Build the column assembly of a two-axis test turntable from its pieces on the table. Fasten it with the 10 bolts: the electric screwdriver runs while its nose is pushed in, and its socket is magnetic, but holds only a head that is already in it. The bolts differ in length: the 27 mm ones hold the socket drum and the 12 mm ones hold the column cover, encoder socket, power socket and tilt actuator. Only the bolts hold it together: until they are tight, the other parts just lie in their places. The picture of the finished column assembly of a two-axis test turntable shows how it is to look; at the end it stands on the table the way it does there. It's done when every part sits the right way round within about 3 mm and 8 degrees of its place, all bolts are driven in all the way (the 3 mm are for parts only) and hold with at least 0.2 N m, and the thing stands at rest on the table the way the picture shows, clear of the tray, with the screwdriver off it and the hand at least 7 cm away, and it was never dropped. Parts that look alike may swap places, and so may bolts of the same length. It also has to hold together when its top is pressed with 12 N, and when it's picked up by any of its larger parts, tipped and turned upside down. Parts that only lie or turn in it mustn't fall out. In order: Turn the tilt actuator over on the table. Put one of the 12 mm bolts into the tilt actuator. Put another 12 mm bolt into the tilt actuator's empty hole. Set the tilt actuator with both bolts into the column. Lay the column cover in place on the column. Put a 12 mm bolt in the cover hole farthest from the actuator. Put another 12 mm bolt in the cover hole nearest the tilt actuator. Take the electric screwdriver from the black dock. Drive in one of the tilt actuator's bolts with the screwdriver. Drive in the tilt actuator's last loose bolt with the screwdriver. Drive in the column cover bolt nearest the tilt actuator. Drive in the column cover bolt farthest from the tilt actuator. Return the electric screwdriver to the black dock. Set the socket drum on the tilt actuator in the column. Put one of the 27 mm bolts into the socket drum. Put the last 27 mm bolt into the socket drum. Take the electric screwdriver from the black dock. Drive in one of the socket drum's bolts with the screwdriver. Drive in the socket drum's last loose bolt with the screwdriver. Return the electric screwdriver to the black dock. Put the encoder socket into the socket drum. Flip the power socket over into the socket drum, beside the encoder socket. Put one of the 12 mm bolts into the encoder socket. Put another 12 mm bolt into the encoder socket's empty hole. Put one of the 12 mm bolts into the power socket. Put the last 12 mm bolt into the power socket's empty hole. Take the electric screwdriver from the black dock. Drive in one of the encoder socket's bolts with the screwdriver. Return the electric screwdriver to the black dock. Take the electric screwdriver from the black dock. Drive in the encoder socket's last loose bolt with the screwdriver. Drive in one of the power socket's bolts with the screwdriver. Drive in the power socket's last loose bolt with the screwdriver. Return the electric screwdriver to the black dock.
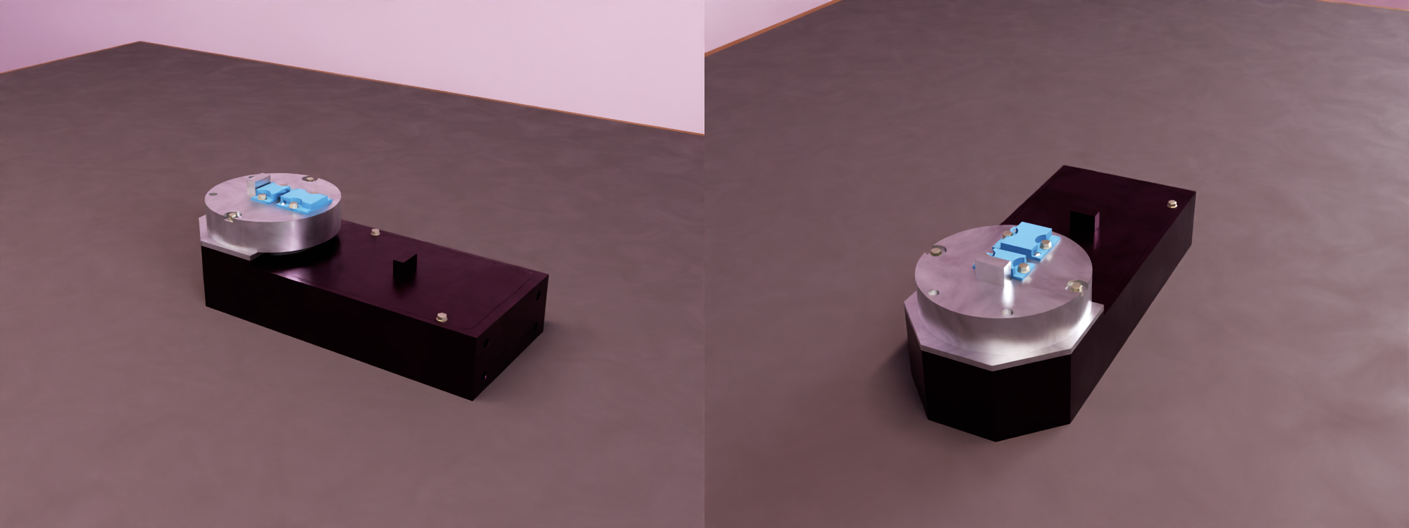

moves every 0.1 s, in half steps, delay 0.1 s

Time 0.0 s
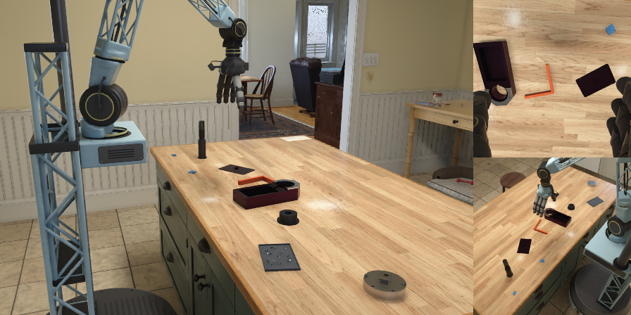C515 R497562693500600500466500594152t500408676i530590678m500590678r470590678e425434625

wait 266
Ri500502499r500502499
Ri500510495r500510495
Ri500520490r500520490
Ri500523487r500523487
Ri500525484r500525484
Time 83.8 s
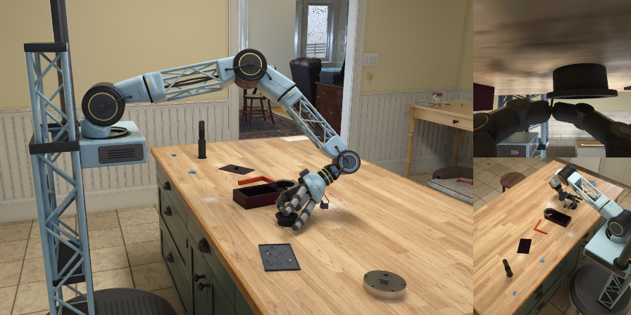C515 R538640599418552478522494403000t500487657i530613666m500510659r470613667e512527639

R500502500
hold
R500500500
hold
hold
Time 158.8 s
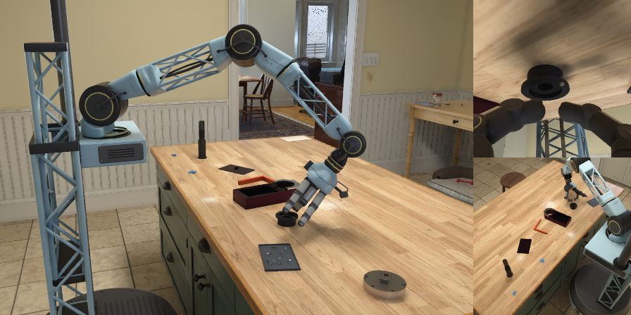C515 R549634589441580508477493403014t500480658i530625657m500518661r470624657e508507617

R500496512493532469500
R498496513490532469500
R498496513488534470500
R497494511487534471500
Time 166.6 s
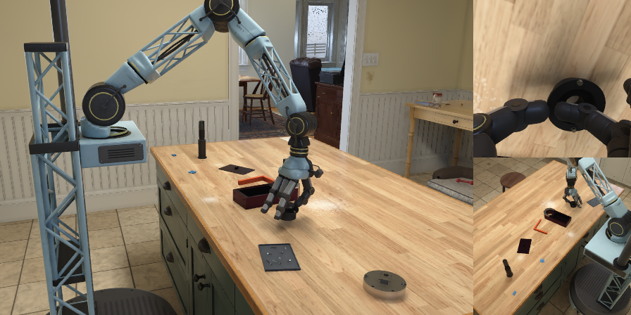C515 R550637596495600496420493441005t500484658i530598676m500513661r470603673e490479638

R500482504500492500500
R500482507500488500500
R498484513499482503500
R498488515499478503500
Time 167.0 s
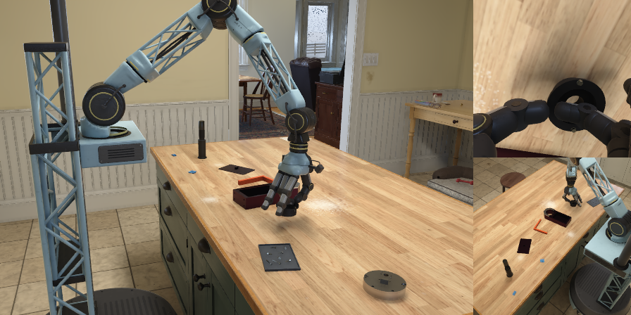C515 R550633597495600496424493435005t500484658i530598676m500513661r470603673e488477638

R497492518500474500500
R496494517500472500500
R497492518500472500500
R498494520500472500500
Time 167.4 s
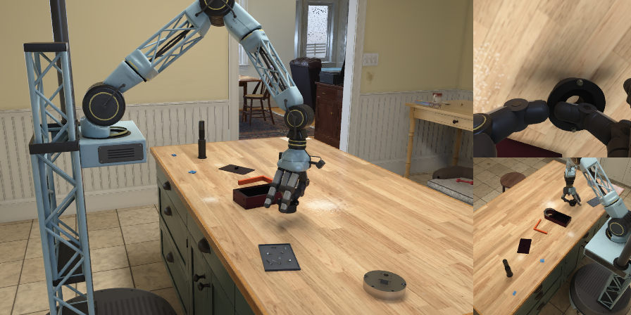C515 R549632601495600494438493422005t500484658i530598676m500513661r470603673e486474638

R497494518500472500500
R496492517500472500500
R495492519500472500500
R496492521500472500500
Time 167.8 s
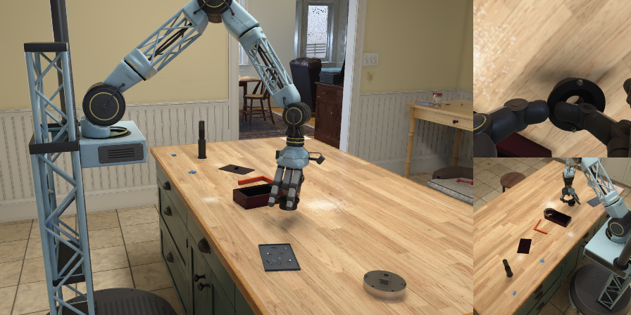C515 R549630605497600493455493411005t500484658i530598676m500513661r470603673e484472638

R497494518500472500500
R497494518500474500500
R497494518500474500500
R498494520500472500500
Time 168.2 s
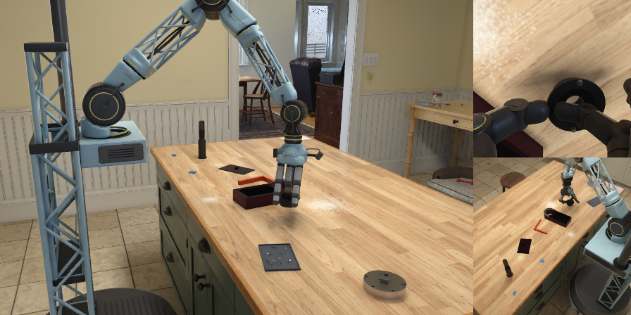C515 R548629609498600493474493404005t500484658i530598676m500513661r470603673e482469638

R497494518501472502500
R495492519501472502500
R496494517500472500500
R497494518500472500500
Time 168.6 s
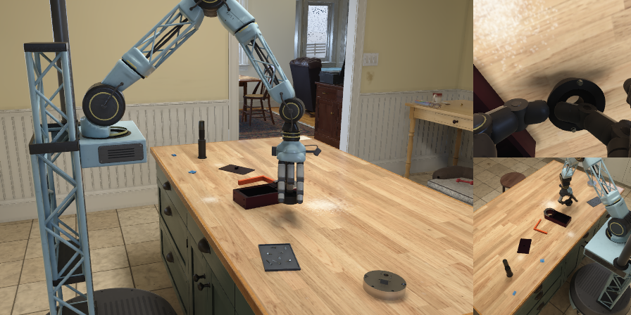C515 R547628613499600493495493400005t500484658i530598676m500513661r470603673e480467637

R496494517500472500500
R494492518500472500500t500506497
R494494518500472500500
R497494518500472500500
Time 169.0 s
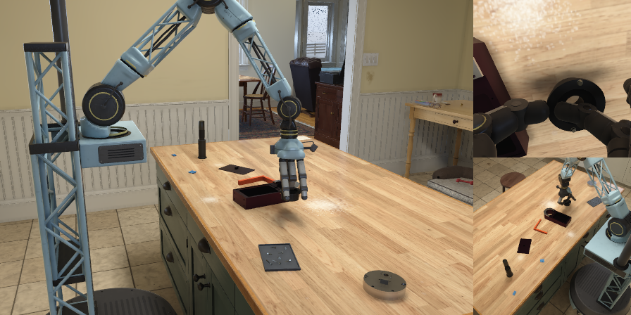C515 R546627617501600493516493402005t500484658i530598676m500513661r470603673e478465636

R497492518500472500500
R497490518502474499500
R496492517502474499500e491490482
R497494518500472500500
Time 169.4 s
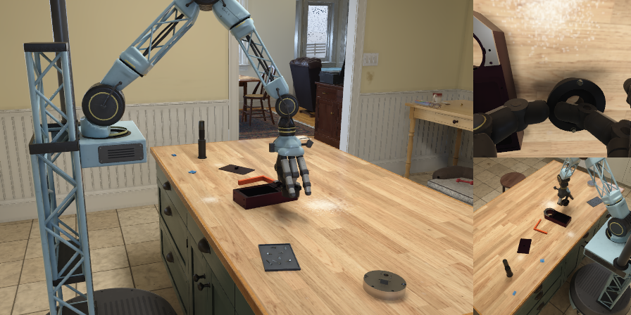C515 R546625621503600493535493407005t500484658i530598676m500513661r470603673e476463635

R497492518500472500500
R496492521500472500500
R497492518500472500500
R497492518501472502500
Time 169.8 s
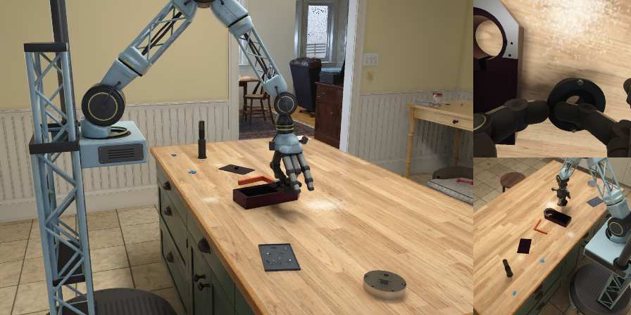C515 R545624624504600494554493416005t500484658i530598676m500513661r470603673e475461633

R497492518500472500500
R497494518500472500500
R495496519500472500500
R497494518500474500500
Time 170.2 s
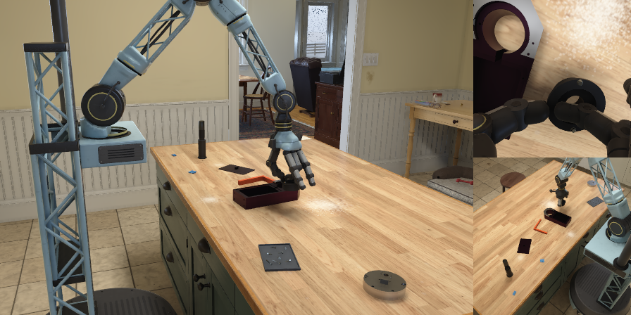C515 R545622628505600495571493430005t500484658i530598676m500513661r470603673e473460632

R497492518500472500500
R497492518500472500500
R497494518500472500500
R498494515500472500500
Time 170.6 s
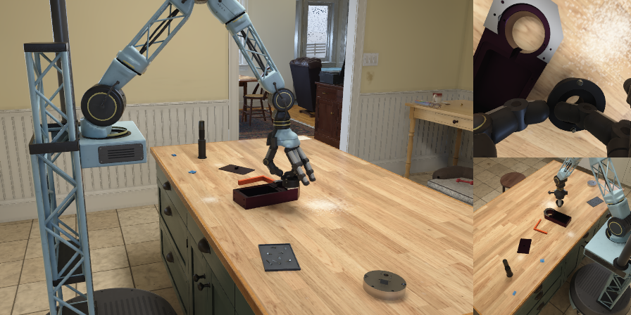C515 R544621632506600496583493445005t500484658i530598676m500513661r470603673e472459630

R496494517501472502500
R496494517500472500500
R498494520502472499500
R498492520500474500500
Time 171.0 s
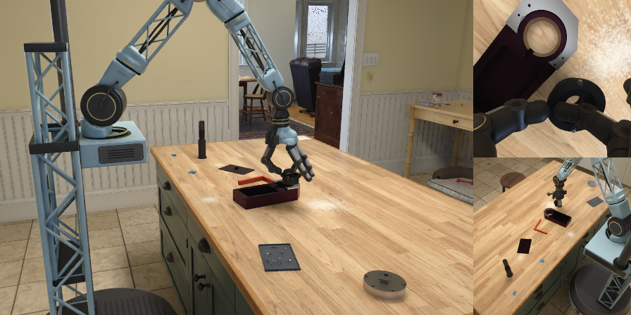C515 R543620636507600497593493464005t500484658i530598676m500513661r470603673e471458628

R497492518500474500500
R495492519500472500500
R496492517500472500500
R498492515500472500500
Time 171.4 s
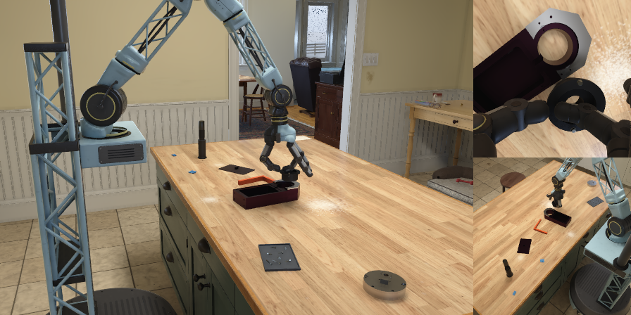C515 R543619640507600498598493484005t500484658i530598676m500513661r470603673e470457627

R497494518500472500500
R497492518500472500500
R497492518501472502500
R498492515501472502500m500486492
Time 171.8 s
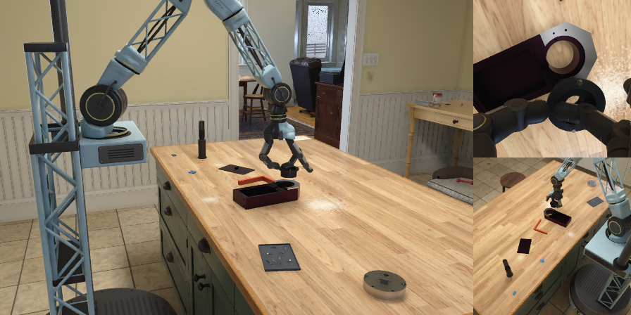C515 R542617644507600500600493504005t500484658i530598676m500513661r470603673e470456625

R497494514502472499500
R496494517502472499500
R497494518500472500500
R499496517500474500500e503502486
